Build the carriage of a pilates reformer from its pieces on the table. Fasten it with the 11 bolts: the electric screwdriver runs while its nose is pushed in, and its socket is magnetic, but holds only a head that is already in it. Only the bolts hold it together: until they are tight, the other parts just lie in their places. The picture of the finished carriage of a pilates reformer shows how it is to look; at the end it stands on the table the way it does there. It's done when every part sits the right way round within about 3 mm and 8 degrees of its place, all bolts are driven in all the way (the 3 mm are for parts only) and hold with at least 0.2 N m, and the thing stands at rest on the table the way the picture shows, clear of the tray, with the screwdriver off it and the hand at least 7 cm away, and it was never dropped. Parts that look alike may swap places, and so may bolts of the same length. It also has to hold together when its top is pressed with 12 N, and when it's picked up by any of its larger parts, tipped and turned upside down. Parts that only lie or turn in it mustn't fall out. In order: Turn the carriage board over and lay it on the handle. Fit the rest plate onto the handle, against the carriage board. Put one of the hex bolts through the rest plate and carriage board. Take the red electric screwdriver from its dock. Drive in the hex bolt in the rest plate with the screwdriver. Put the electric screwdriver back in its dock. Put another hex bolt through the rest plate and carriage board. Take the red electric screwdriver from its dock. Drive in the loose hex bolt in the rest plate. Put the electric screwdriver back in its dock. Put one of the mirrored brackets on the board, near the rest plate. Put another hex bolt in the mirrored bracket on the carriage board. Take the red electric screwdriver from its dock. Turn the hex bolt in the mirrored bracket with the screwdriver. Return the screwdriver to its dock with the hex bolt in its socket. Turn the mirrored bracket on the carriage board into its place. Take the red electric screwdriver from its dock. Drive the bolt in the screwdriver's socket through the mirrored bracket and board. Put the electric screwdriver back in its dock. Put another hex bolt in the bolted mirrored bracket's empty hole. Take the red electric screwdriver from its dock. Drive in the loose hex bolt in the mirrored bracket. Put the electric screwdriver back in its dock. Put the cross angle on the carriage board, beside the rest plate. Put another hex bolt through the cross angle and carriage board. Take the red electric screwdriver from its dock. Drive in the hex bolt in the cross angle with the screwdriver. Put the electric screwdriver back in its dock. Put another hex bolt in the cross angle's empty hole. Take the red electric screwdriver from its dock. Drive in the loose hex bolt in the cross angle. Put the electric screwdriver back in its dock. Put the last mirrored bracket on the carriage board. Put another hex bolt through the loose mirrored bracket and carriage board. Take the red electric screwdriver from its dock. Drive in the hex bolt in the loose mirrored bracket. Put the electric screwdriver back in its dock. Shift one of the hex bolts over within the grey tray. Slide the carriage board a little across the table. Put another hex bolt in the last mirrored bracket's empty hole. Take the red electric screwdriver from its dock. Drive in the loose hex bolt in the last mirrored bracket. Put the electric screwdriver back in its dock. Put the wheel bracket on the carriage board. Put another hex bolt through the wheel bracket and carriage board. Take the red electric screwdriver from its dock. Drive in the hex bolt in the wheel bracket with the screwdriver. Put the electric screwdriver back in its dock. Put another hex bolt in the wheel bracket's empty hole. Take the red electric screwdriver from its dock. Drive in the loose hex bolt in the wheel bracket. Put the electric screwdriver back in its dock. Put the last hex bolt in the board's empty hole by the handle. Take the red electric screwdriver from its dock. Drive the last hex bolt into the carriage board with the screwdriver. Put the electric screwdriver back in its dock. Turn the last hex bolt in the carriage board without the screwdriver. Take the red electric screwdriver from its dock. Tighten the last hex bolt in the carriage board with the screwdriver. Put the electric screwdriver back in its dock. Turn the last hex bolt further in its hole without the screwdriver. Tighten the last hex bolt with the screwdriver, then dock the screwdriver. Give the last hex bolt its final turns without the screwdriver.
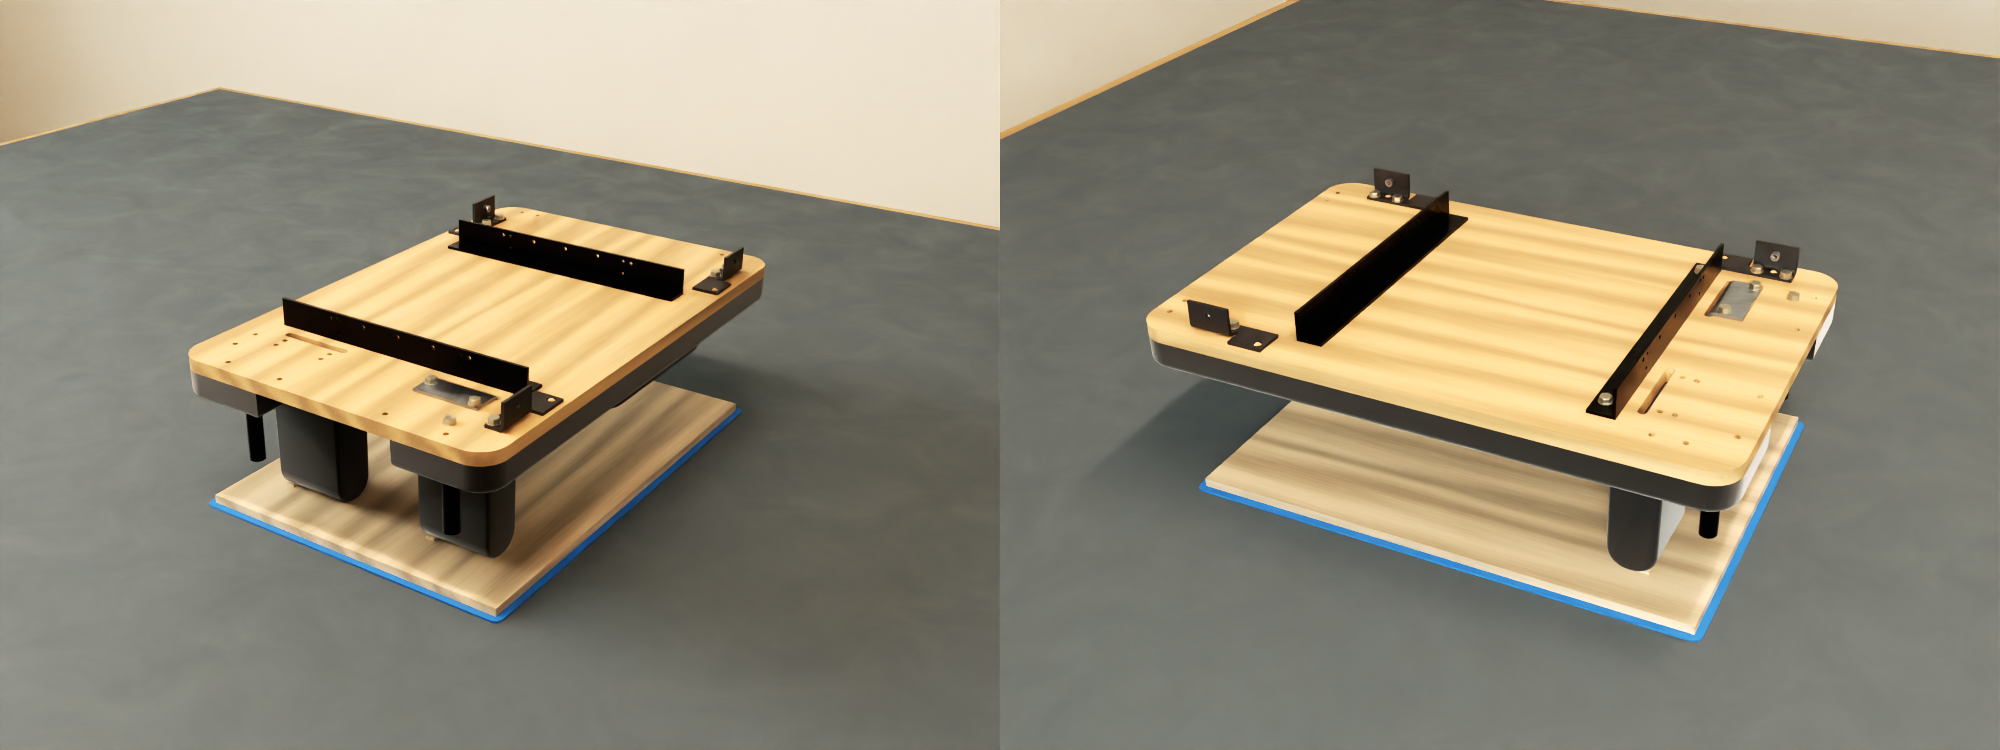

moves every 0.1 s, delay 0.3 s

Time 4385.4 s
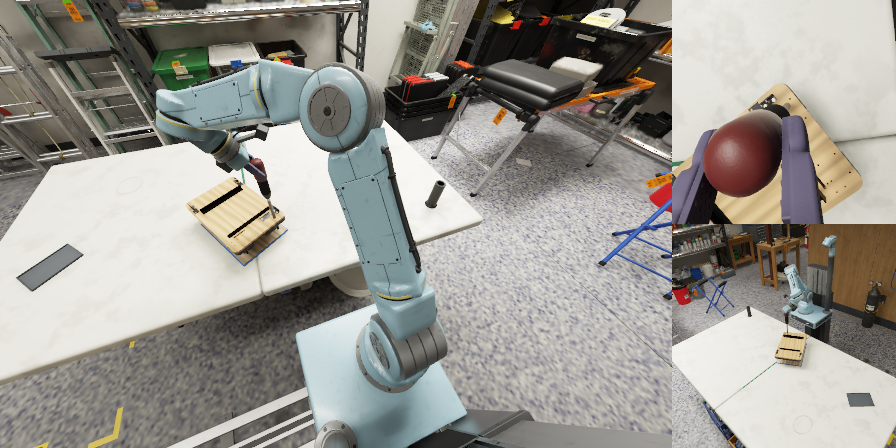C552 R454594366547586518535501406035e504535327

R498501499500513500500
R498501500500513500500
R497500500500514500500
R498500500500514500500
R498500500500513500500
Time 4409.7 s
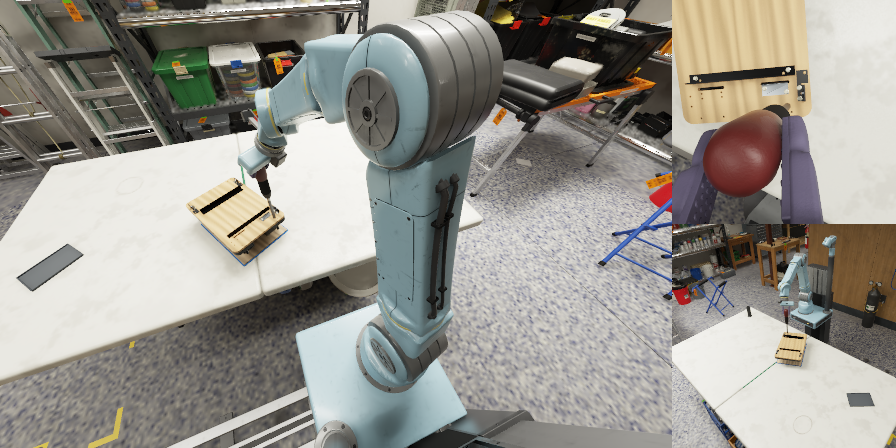C552 R453594374458586530559501581035e518518299

hold
hold
hold
hold
hold
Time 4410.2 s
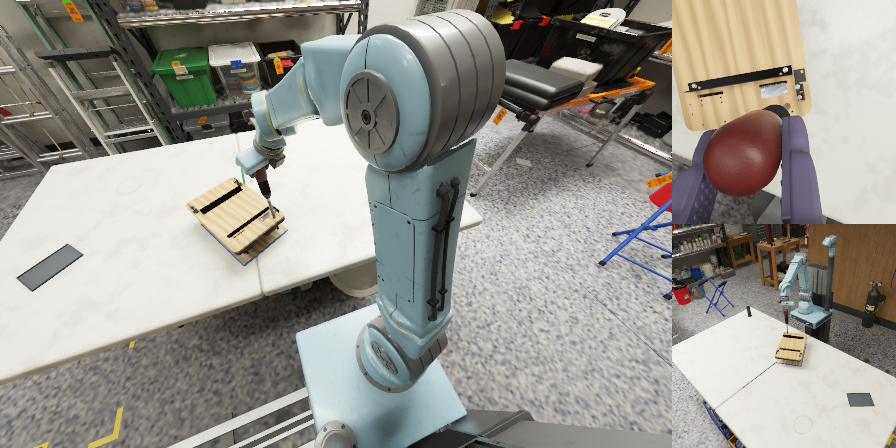C552 R453594374460586532563501578035e517518297

hold
hold
hold
hold
hold
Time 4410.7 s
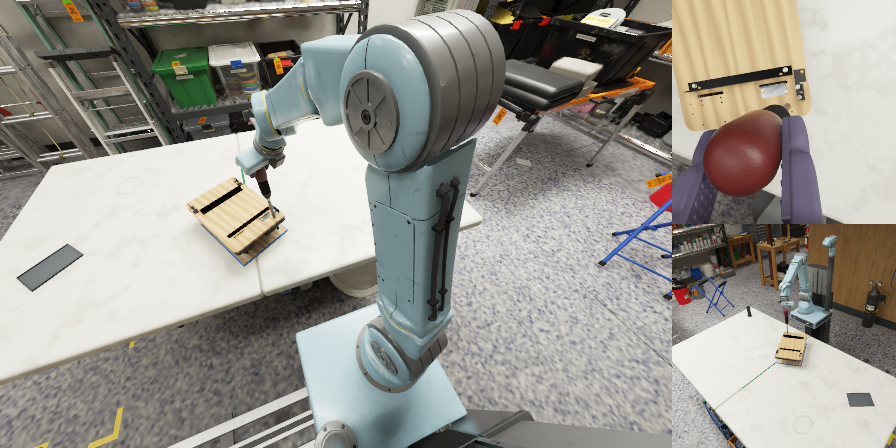C552 R453594374460586532563501578035e517518297

hold
hold
hold
hold
hold
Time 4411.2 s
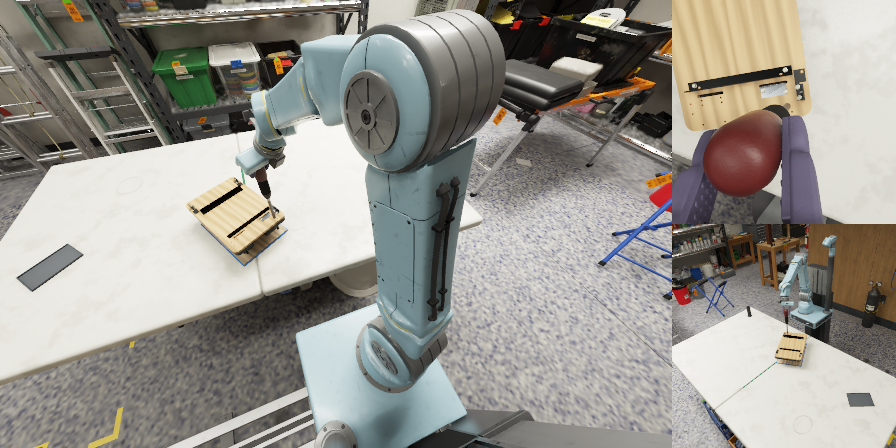C552 R453594374460586532563501578035e517518297

hold
hold
hold
hold
hold
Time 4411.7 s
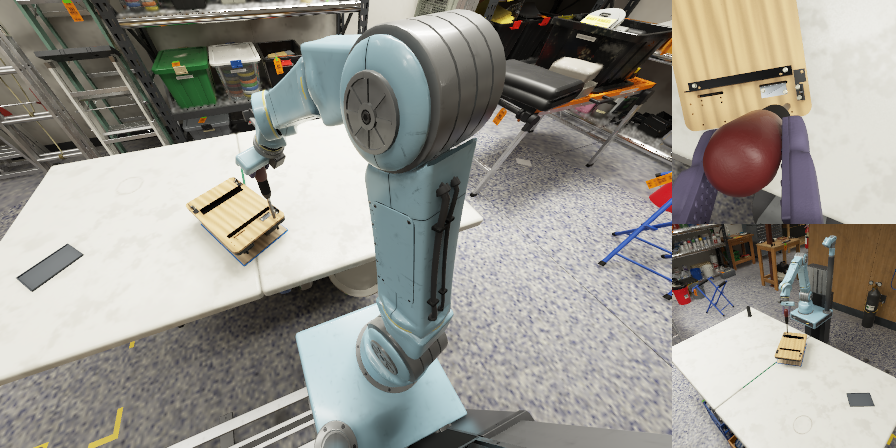C552 R453594374460586532563501578035e517518297

hold
hold
hold
hold
hold
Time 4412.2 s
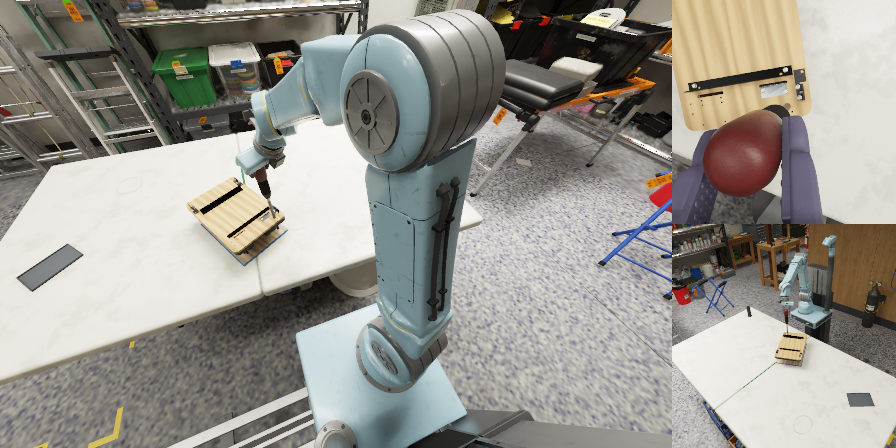C552 R453594374460586532563501578035e517518297

hold
hold
hold
hold
hold
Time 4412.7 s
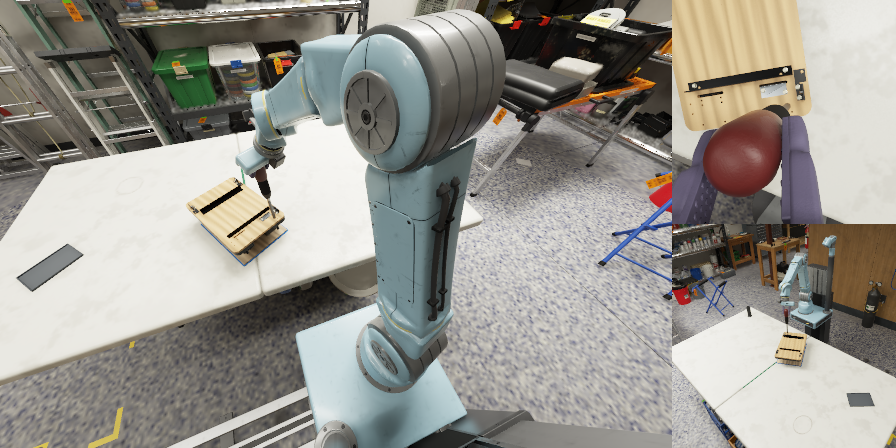C552 R453594374460586532563501578035e517518297

hold
hold
hold
hold
hold
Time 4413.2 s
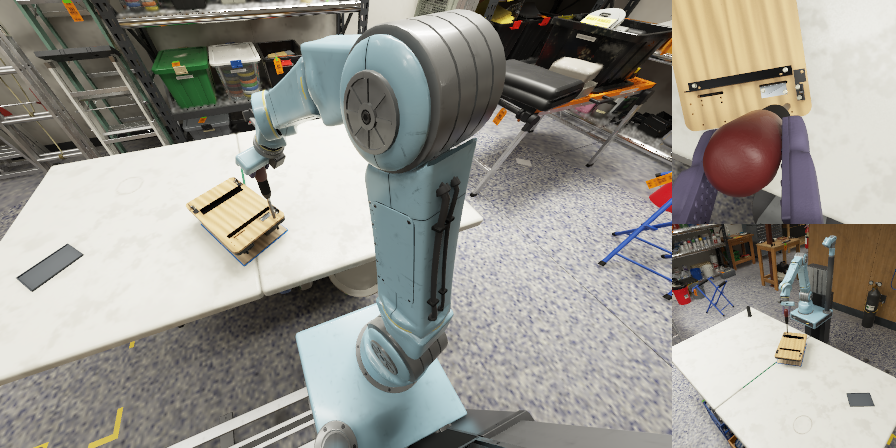C552 R453594374460586532563501578035e517518297

hold
hold
hold
hold
hold
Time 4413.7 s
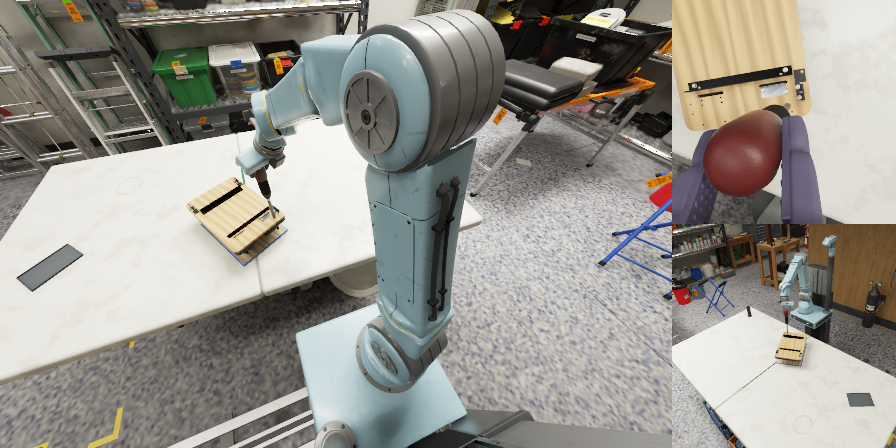C552 R453594374460586532563501578035e517518297

hold
hold
hold
hold
hold
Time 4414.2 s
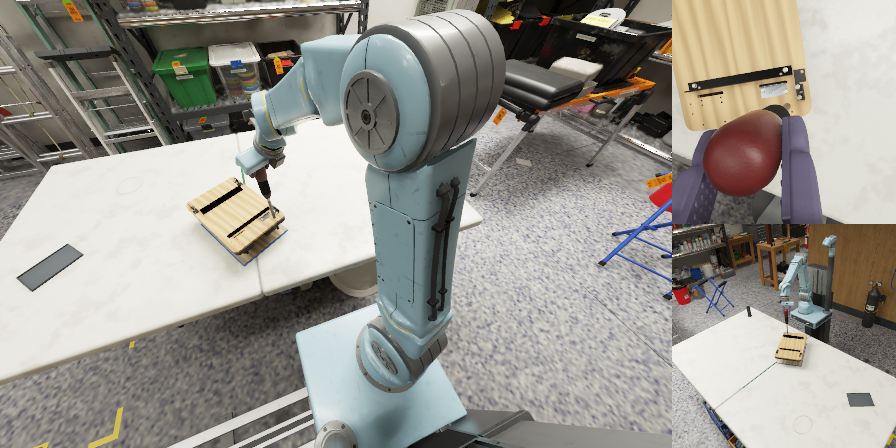C552 R453594374460586532563501578035e517518297

hold
R499499500
R499498500500498501500
R499497500500496501500
R499496500500496501500
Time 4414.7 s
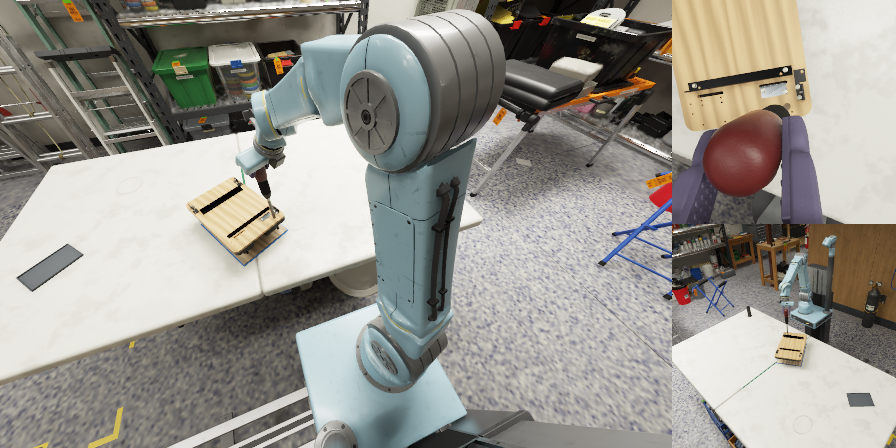C552 R453594374460586532563501578035e517518297

R499495500
R499495499
R500496500
R501497500
R501498500
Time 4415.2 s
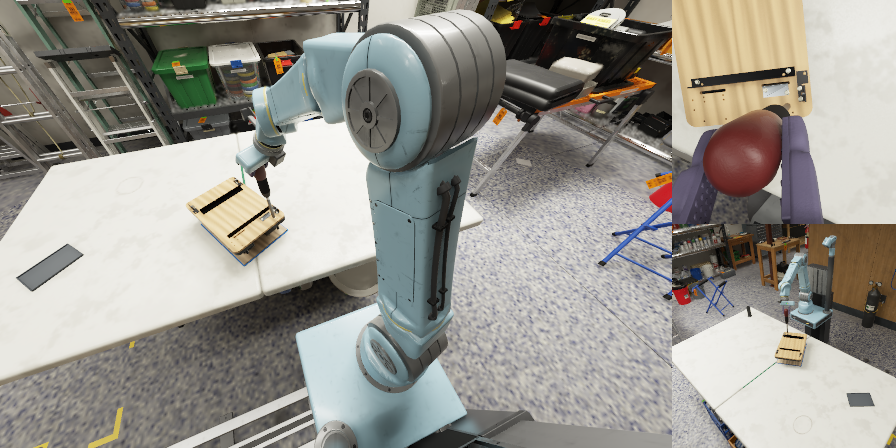C552 R453593374458586530559501581035e518518298

hold
hold
R500499500
hold
hold
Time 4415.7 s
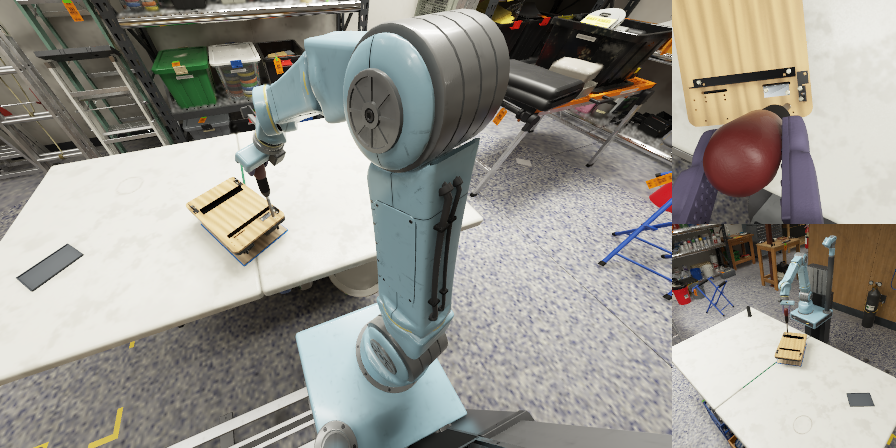C552 R453592374458586530559501581035e518518297

hold
hold
hold
hold
hold
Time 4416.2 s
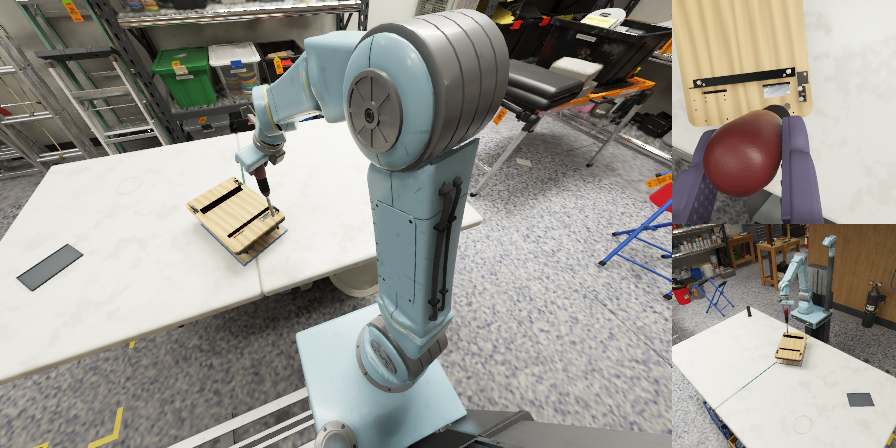C552 R453592374458586530559501581035e518518297

hold
hold
hold
hold
hold
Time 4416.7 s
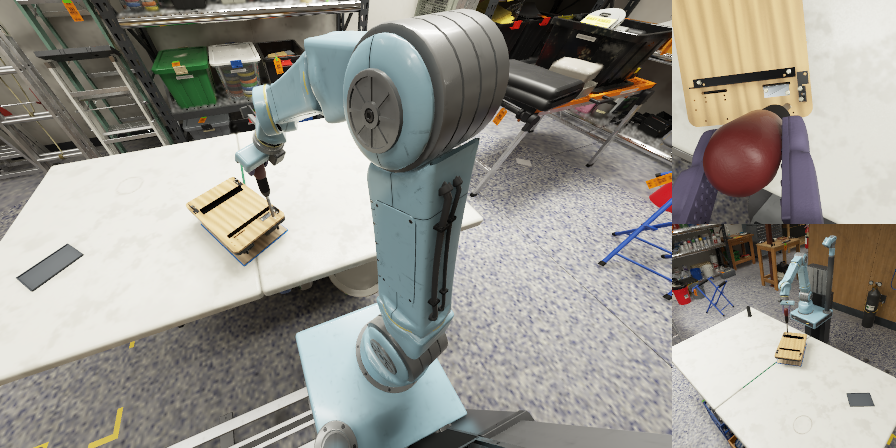C552 R453592374458586530559501581035e518518297

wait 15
R500499500500499500500
R499498500500495500500
R499498501500489500500
R498498502500482500500
R496498502499476500500
R494498501499470500500e503508525
R493499500500465500500
R493499500500463500500
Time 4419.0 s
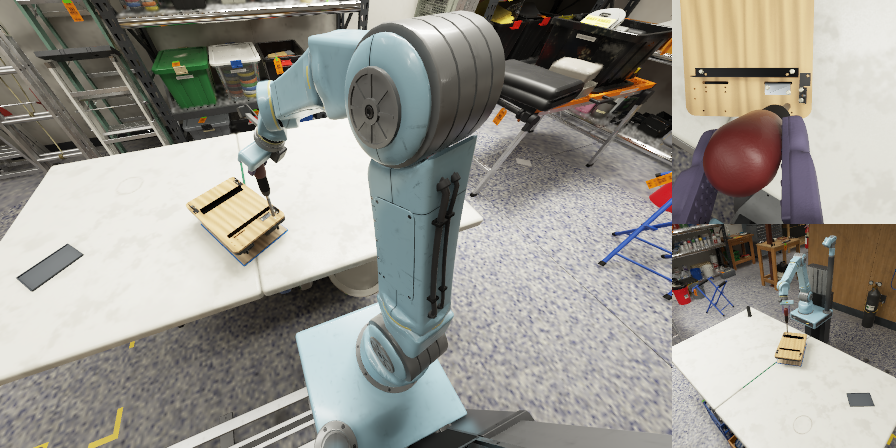C552 R452591374454586523545500589035e518519300

R493498499500463500500
R494499498500464500500
R494499497500463500500
R494499497499462500500
R495499497499463500500
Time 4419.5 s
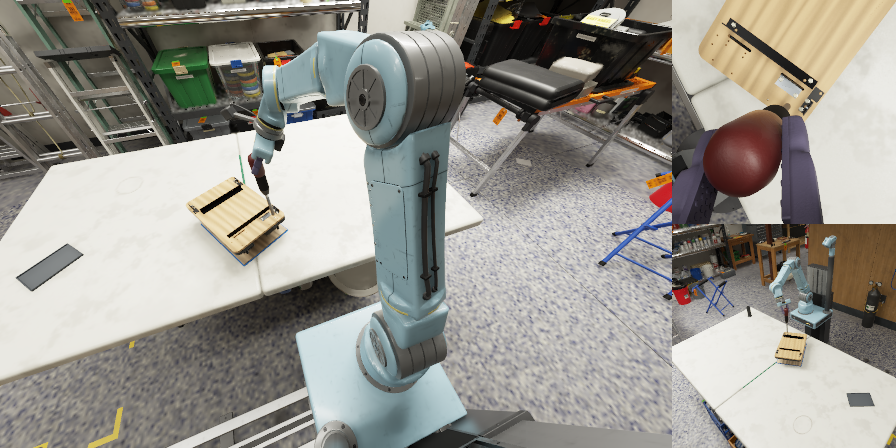C552 R448590374450586491483501599035e519524315

R496499496500463500500
R496499495500464500500
R497500494500463500500
R498501494500463500500
R499500493500463500500
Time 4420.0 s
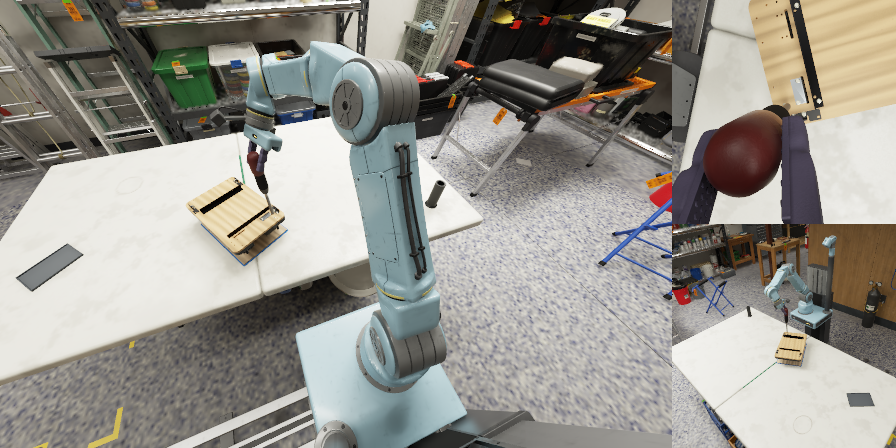C552 R446590373468586461423501564035e514534331

R499500494500463500500
R500500494500463499500
R500501495500463499500
R501500495500464500500
R502499495500464500500
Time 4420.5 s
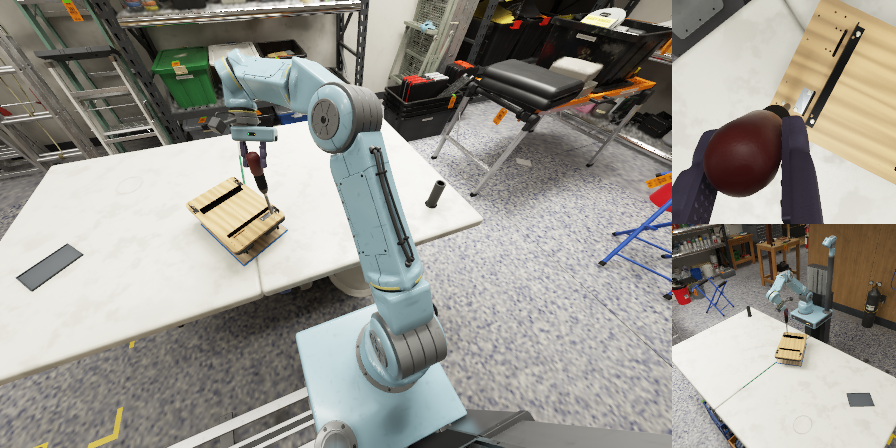C552 R445590370500586449400500499035e504545340

R503499496500464499500
R504499496500463499500
R505499496500463500500
R505499497500463500500e500489488
R505499498500463500500
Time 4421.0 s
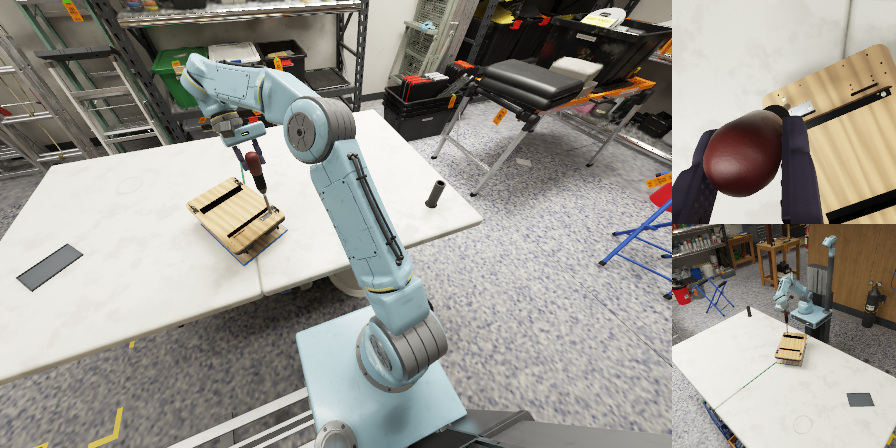C552 R446590368533586461423500436035e494548338

R506500500500463500500
R507499500500463500500
R506499501501465500500e516486491
R504499502500468501500
R504498503500473501500
